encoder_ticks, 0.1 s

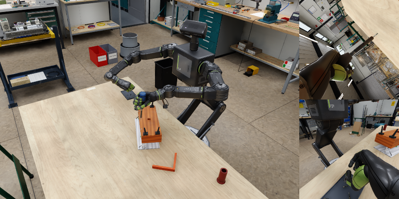R joints 75 38 -93 52 133 -112 -81, 404 -269 82, -63 -9 -77, -32 94 15, 1, tips 17 35 106, 18 60 108, 6 43 74, -10 41 66, -22 40 59. L joints 100 57 -103 102 11 -33 -3, 671 279 321, 89 45 -11, -44 89 9, 0, tips 16 -43 124, 17 -53 123, 6 -42 79, -10 -38 76, -23 -36 73. Torso joints 365. Base. Camera 1193 1204 1103, -45 -69 -56, -84 54 2
2899,2479,995,2644,3556,775,1127,1,17,35,106,18,60,108,6,43,74,-10,41,66,-22,40,59,3191,2692,878,3204,2172,1668,2017,0,16,-43,124,17,-53,123,6,-42,79,-10,-38,76,-23,-36,73,365,0,0,2048

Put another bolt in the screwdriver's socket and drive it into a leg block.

2908,2517,1009,2740,3492,819,1024,1,17,35,106,18,59,108,6,43,74,-10,41,66,-22,40,59,3200,2719,844,3188,2183,1680,1991,0,17,-56,119,19,-41,118,6,-43,74,-10,-41,66,-21,-39,60,366,0,0,2048
